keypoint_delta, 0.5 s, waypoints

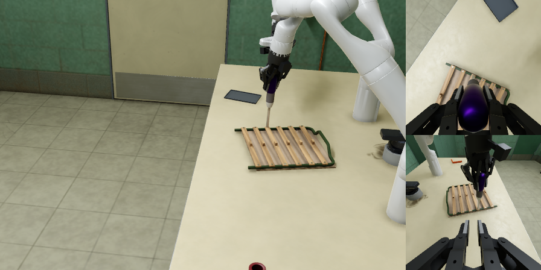R 326 635 1847, -10 56 -83, -99 0 12, 15. L 273 682 1648, -10 98 18, 86 0 51, 36. Camera 884, 1 48 88, 100 -3 0

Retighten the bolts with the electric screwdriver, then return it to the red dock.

L479501488484497491547500528
